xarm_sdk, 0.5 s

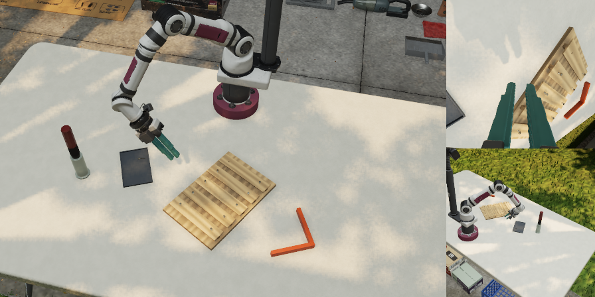R 341 -135 66, 8 62 -78, -13 79 60, 14. Camera 1215 227 1241, -62 -14 -77, -23 97 1
arm.set_servo_cartesian([341.4, -135.2, 66.5, 142.4, 8.1, -176.7])
arm.set_gripper_position(150)

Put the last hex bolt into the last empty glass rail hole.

arm.set_servo_cartesian([341.4, -161.0, 64.0, 151.5, 16.0, -156.6])
